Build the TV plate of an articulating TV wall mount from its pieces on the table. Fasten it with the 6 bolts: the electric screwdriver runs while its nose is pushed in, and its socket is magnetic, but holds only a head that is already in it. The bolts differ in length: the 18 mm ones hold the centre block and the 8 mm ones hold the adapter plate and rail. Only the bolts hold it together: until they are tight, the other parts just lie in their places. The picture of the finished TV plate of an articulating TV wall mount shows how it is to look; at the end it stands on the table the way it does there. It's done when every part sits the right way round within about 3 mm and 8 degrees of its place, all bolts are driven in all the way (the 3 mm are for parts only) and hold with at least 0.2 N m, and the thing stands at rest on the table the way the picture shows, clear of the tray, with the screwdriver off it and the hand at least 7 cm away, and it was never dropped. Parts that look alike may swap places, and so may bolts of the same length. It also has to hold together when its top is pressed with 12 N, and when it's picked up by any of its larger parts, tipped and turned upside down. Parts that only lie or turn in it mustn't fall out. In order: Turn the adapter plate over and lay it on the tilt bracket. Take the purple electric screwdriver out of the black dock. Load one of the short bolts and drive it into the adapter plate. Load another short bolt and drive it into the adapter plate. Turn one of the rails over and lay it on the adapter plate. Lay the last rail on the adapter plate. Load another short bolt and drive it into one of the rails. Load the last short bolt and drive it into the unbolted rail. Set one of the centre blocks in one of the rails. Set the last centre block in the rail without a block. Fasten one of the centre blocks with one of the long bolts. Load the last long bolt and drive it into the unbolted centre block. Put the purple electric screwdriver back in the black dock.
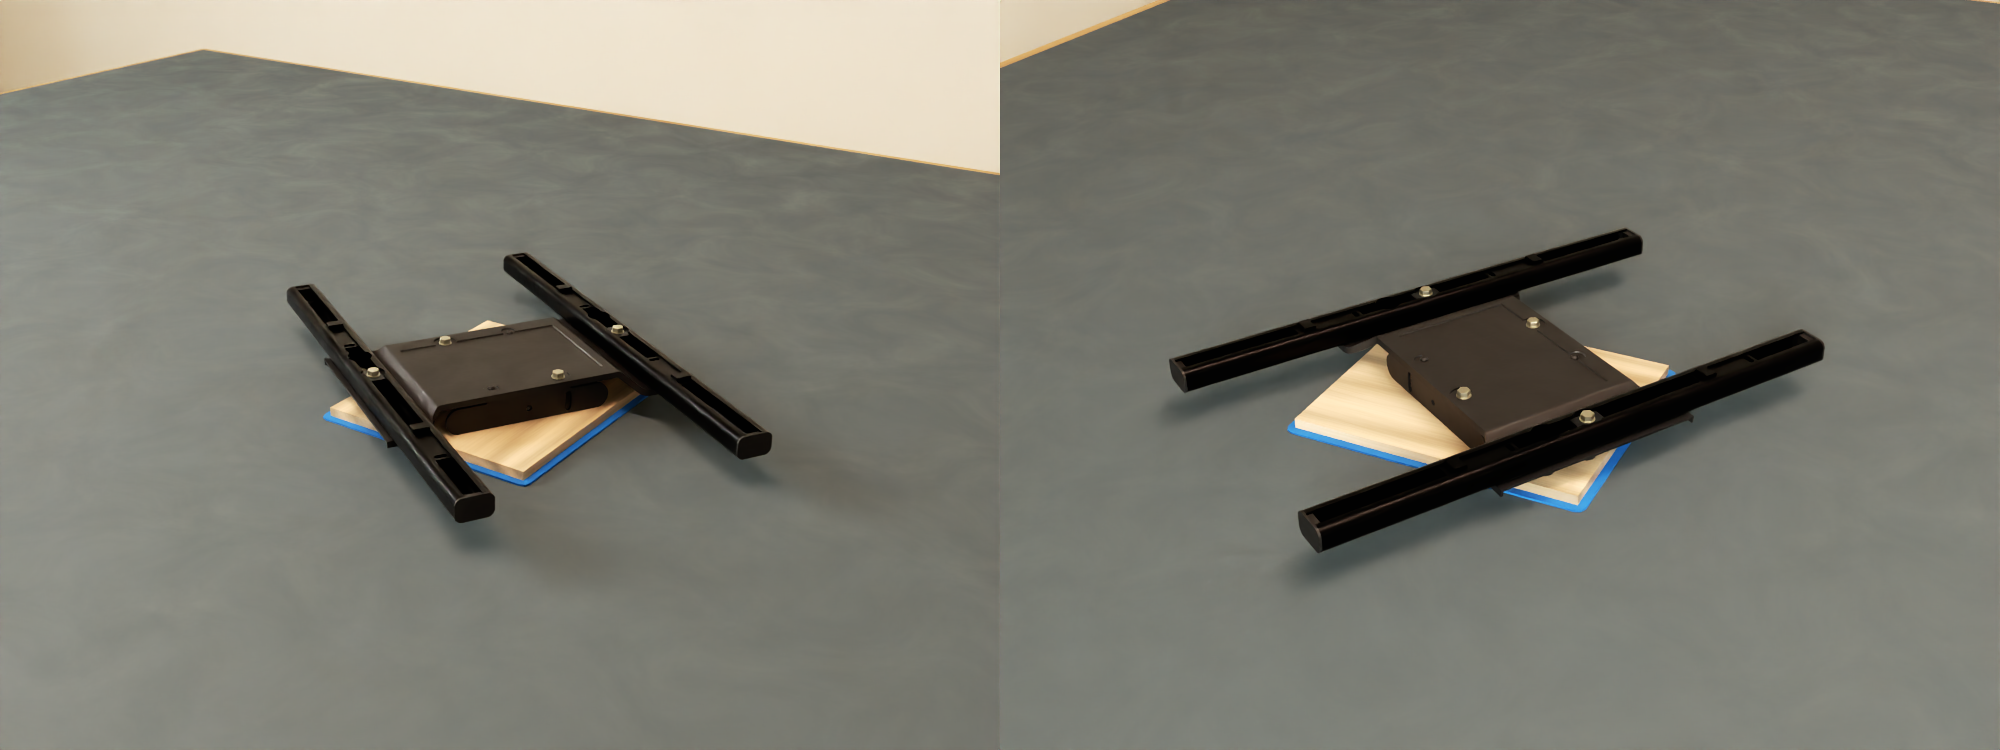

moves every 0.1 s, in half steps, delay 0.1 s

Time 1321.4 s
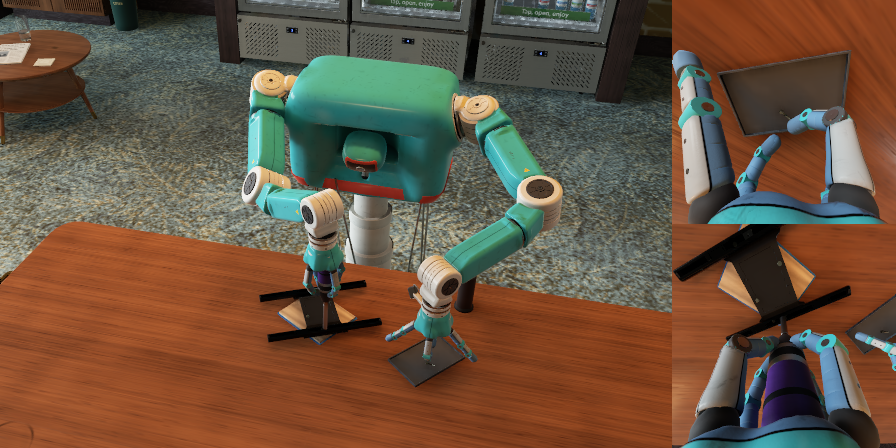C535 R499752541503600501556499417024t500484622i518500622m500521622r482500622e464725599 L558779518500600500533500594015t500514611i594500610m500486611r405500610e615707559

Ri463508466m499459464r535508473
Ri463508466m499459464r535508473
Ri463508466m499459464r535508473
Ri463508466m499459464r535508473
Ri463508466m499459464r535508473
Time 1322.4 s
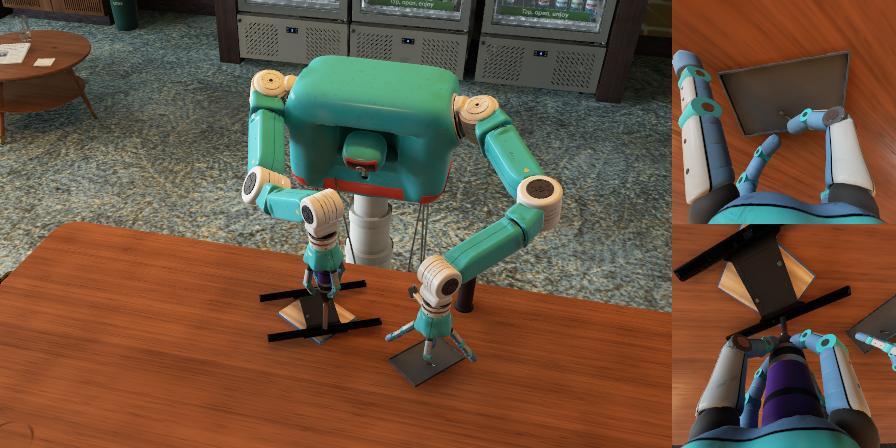C535 R499752541503600501556499417024t500484622i518500622m500521622r482500622e464725599 L558779518500600500533500594015t500514611i594500610m500486611r405500610e615707559

Ri463508466m499459464r535508473
Ri463508466m499459464r535508473
Ri463508466m499459464r535508473
Ri463508466m499459464r535508473
Ri463508466m499459464r536508473
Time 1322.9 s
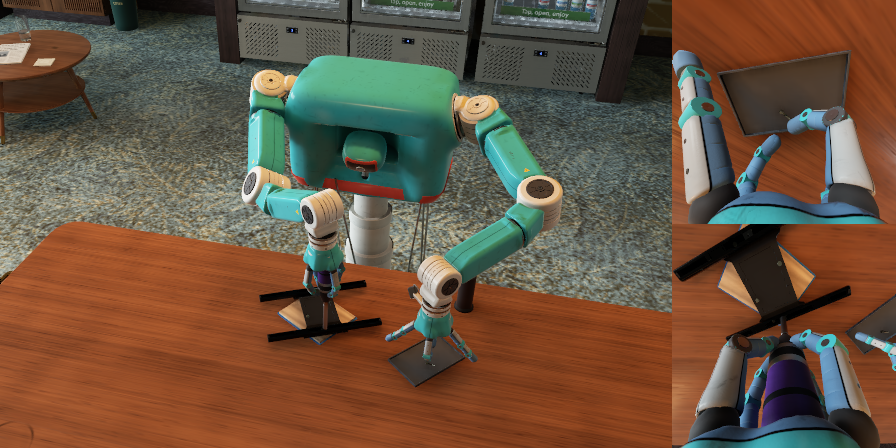C535 R499752541503600501556499417024t500484622i518500622m500521622r482500622e464725599 L558779518500600500533500594015t500514611i594500610m500486611r405500610e615707559

Ri463508466m499459464r536508473
Ri463508466m499459464r536508473
Ri463508466m499459464r535508473
Ri463508466m499459464r536508473
Ri463508466m499459464r536508473
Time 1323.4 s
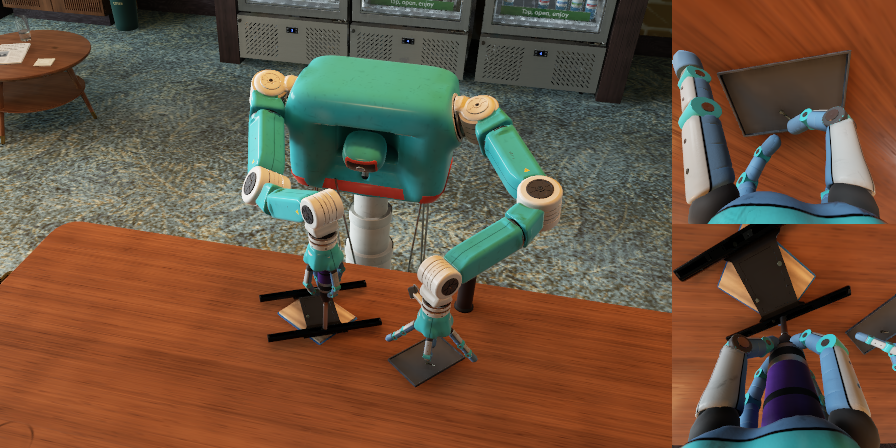C535 R499752541503600501556499417024t500484622i518500622m500521622r482500622e464725599 L558779518500600500533500594015t500514611i594500610m500486611r405500610e615707559

Ri463508466m499459464r536508473
Ri463508466m499459464r536508473
Ri463508466m499459464r536508473
Ri463508466m499459464r536508473
Ri463508466m499459464r536508473
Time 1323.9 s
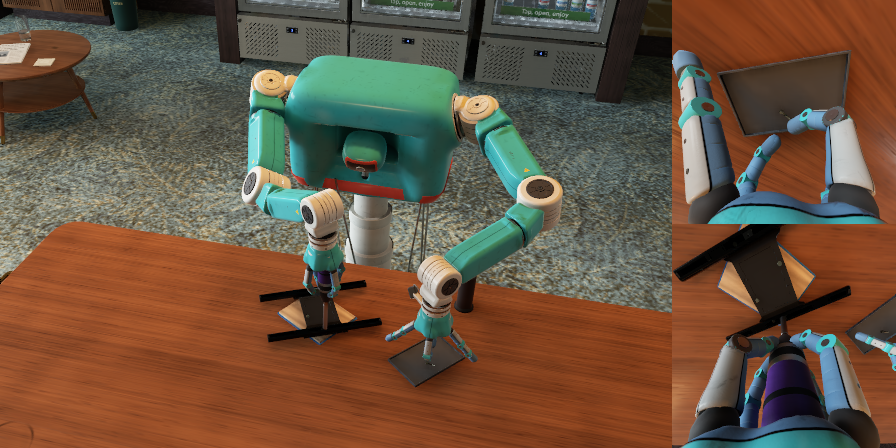C535 R499752541503600501556499417024t500484622i518500622m500521622r482500622e464725599 L558779518500600500533500594015t500514611i594500610m500486611r405500610e615707559

Ri463508466m499459464r536508473
Ri463508466m499459464r536508473
Ri463508466m499459464r536508473
Ri463508466m499459464r536508473
Ri463508466m499459464r536508473
